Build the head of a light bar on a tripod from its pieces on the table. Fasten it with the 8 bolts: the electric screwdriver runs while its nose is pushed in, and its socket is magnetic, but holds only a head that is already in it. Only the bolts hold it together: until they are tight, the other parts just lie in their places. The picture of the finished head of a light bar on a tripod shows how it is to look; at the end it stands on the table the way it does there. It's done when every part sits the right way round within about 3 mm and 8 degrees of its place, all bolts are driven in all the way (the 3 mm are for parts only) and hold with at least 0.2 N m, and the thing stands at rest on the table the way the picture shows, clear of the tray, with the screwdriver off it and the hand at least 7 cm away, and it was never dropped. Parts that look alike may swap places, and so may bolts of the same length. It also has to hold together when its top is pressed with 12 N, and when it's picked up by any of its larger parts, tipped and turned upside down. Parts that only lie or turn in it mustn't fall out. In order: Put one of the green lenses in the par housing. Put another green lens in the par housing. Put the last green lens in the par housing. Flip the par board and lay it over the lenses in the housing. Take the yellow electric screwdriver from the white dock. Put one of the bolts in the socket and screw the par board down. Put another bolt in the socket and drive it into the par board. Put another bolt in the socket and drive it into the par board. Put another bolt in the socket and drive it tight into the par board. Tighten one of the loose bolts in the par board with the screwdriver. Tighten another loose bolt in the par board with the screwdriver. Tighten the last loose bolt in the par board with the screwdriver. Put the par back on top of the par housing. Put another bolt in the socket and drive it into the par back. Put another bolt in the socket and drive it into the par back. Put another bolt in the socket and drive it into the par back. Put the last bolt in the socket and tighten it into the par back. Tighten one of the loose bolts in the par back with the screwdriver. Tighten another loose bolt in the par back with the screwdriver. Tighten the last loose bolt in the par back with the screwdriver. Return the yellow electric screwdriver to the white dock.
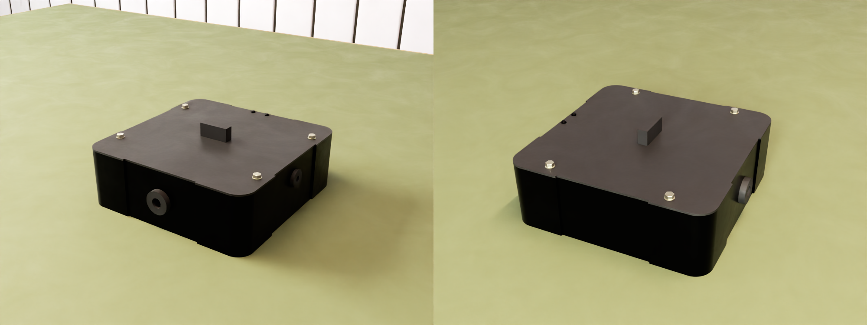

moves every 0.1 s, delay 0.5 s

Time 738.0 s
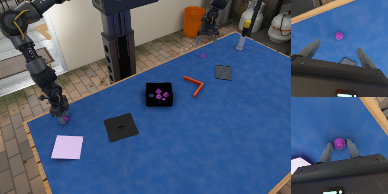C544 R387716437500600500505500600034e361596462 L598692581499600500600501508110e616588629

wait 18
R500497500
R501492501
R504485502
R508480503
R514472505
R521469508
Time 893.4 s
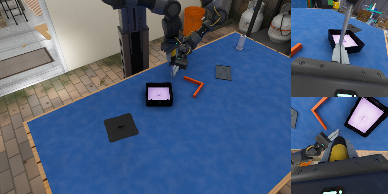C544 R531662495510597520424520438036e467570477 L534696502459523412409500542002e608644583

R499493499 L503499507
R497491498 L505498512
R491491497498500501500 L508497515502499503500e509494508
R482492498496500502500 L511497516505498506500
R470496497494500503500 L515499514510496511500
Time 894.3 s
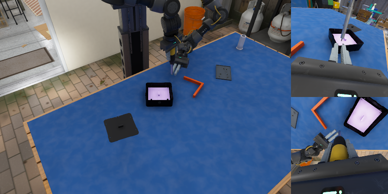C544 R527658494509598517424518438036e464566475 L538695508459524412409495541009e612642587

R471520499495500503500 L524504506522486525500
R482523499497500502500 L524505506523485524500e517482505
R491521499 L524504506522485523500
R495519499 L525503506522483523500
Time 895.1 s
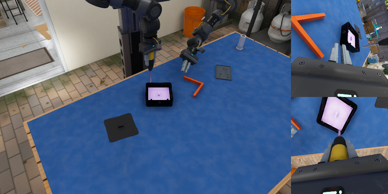C544 R501669492500600500423500436036e452570471 L555698513463546420426433495009e625628594

L523501507520478520500e510481501
L523501507520477519500
L524502507520476518500
L524502506520475518500
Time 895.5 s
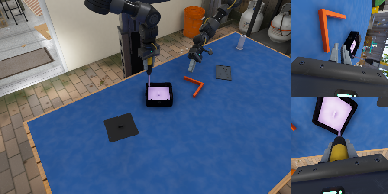C544 R500674492500600500423500436036e452573471 L566700516467560428462421452009e631621597

L525502506519474517500
L525501506518473515500
L524502507518472515500
L523502507518472514500
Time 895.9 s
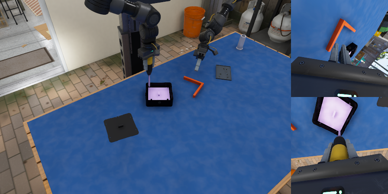C544 R500674492500600500423500436036e452573471 L575700518470570435498432427009e634613598

L523502507518471513500
L523502507517471512500
L523502507516470511500e503491494
L523502507516469510500
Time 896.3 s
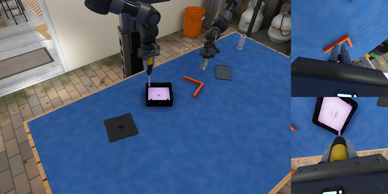C544 R500674492500600500423500436036e452573471 L585701521475580445541457419009e637608599

L524501507516468509500
R499499500 L524500507515468508500
L525501507514468506500
L524503507514468505500
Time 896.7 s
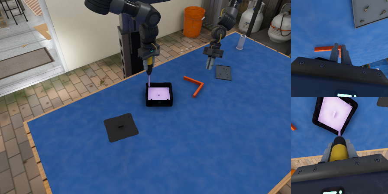C544 R500674492500600500423500436036e452573471 L596702524481589458580490441009e638605597

L523505507514467505500
L523506507513466504500
L523508507512466502500e497501487
L523509507512466501500
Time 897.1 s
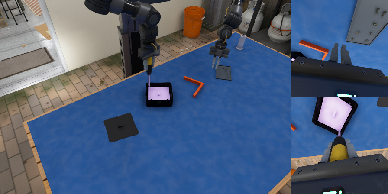C544 R500674492500600500423500436036e452573471 L606703527486595470598509483009e638603595

L524509507511466500500
L523508507510468499500
L520508506509471498500
L515506505507477498500
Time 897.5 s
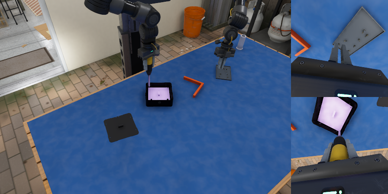C544 R500674492500600500423500436036e452573471 L615705530491598482595514527009e637604591

L510504504504485498500
L506501503502492498500
L502500501501497499500
hold
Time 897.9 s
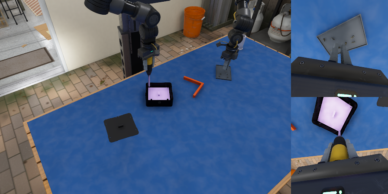C544 R500674492500600500423500436036e452573471 L625709532497600495572506569009e635606586

hold
hold
hold
hold
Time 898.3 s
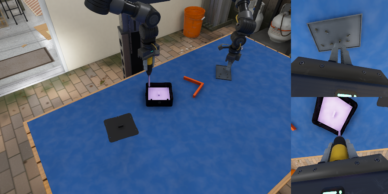C544 R500674492500600500423500436036e452573471 L629710534500600500557500582009e635607584

hold
hold
hold
hold
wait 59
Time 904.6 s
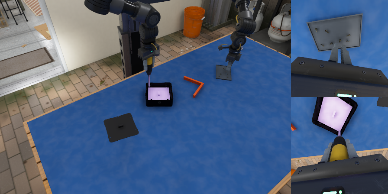C544 R500674492500600500423500436036e452573471 L629710533500600500557500582009e634607584

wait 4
L500501501500500500503
R500501501 L499505500500500500503
R501503501 L499510500500500500503
R501504501 L499512500500501500503
R501504500 L500511501500501500496
R501504500 L500508500
R501503500 L500504500
R501503501 L500502500500500500504
R501502502
